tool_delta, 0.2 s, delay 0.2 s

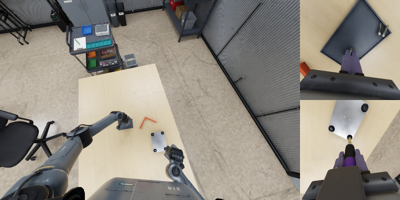R 143 843 -84, 0 100 0, 70 1 72, 29. L -226 1039 161, 0 100 0, -65 0 76, 3. Base. Camera 1055, 0 93 36, 100 0 0

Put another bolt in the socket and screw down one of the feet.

R498500508499499500471 L494477446504494527497 B500500500
